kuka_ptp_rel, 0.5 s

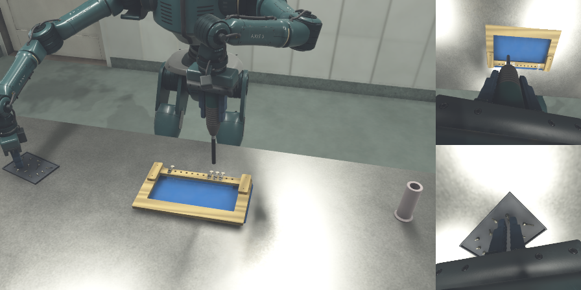R joints 63 45 -74 50 -102 75 53, 548 -437 17, 0 0 -100, -75 -66 0, 8. L joints 93 31 -78 74 89 -104 35, 552 191 292, -1 0 -100, -14 -99 0, 36. Torso joints 393. Base. Camera 1361 393 832, -77 -18 -61, -23 97 0

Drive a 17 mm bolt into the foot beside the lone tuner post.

R: PTP_REL {A1 0.12, A2 -0.21, A3 0.05, A4 -0.72, A5 0.07, A6 0.01, A7 -0.53}
R: GRIP(7.0)
L: GRIP(0.7)
